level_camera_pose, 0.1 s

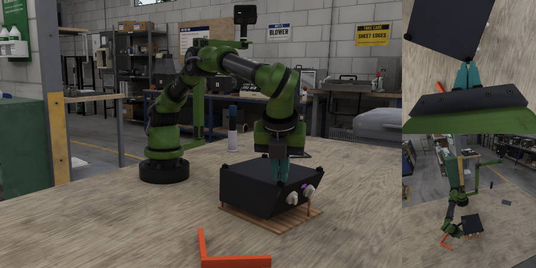R 169 232 720, 14 90 41, 95 0 -32, 7. Camera 378, 0 20 98, 100 0 0
R542558430514590541595500468007

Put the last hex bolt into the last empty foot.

hold
